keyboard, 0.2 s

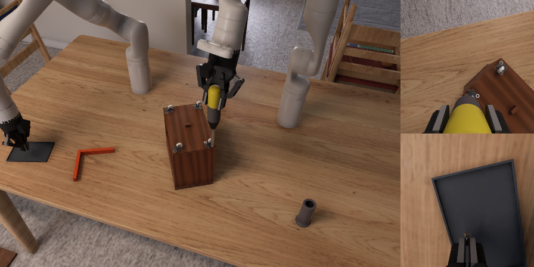R -626 905 828, 2 100 -2, 24 1 97, 2. L 42 594 715, -17 95 -26, -85 -1 53, 37. Camera 967, 0 71 70, 100 -1 0

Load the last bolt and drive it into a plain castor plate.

R> d28 r28 s4 k2 q9 l2 x2 L> a1 f1 x11
